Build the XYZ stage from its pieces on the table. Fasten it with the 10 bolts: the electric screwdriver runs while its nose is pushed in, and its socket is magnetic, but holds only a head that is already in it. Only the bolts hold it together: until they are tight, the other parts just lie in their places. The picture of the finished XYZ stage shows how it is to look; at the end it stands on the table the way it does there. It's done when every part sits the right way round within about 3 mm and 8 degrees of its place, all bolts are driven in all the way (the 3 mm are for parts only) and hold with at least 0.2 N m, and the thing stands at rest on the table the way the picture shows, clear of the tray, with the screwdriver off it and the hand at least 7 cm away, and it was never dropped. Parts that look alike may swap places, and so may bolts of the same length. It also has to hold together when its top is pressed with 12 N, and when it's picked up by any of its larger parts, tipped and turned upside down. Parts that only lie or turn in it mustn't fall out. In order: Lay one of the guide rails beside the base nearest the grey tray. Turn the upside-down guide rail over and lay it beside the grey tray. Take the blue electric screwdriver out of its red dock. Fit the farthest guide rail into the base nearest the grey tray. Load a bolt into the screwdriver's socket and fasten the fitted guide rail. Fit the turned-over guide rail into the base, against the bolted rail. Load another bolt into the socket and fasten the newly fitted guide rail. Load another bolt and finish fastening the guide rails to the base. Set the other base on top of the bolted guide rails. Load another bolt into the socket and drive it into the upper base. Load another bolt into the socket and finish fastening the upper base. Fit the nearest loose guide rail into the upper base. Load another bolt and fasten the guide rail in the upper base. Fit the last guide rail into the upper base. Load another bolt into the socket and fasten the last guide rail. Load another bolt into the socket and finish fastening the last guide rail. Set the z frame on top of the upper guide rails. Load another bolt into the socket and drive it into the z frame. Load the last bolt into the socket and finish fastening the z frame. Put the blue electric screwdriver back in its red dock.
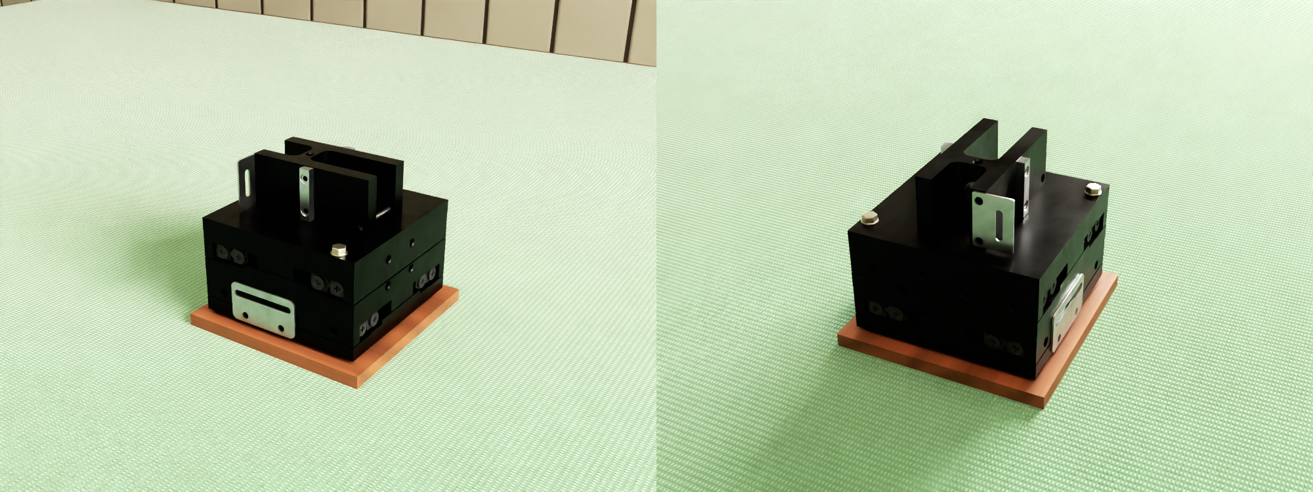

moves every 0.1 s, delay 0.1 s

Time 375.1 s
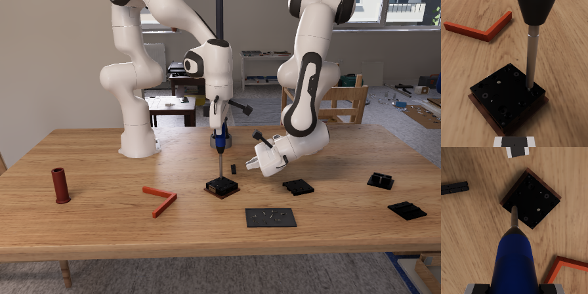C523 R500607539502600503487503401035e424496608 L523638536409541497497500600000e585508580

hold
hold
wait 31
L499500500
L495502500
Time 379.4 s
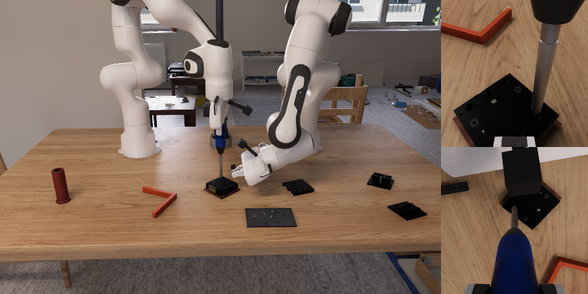C523 R500607539502600503487503401035e424496608 L509646535409541498498500600000e581516571

L496506500
L498504499
hold
L500502500
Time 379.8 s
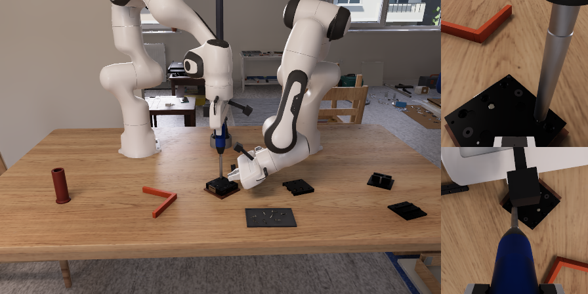C523 R500607539502600503487503401035e424496608 L507649535409541497497501600000e579519568

hold
L500501501
L500501501
hold
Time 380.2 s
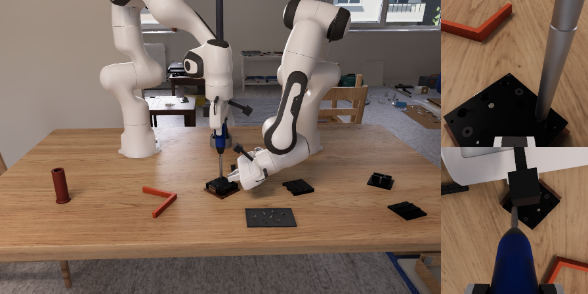C523 R500607539502600503487503401035e424496608 L507650535409541497497501600000e579519568

L501502500
hold
hold
L499500500
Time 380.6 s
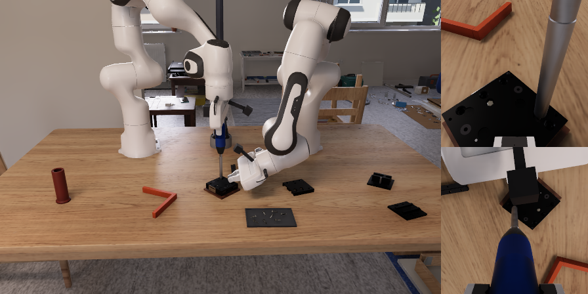C523 R500607539502600503487503401035e424496608 L507650535409541497497500600000e579519567

L499501500
hold
L501502500
hold
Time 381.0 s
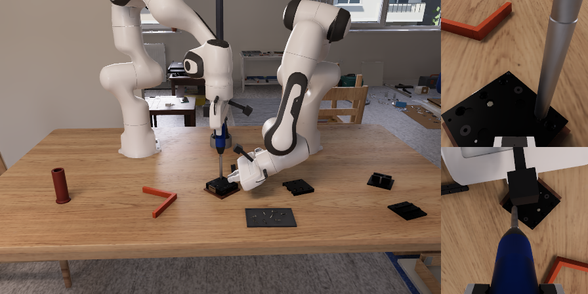C523 R500607539502600503487503401035e424496608 L507650535409541497497501600000e579520567

hold
hold
L500503500
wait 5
R500500500
R500502500
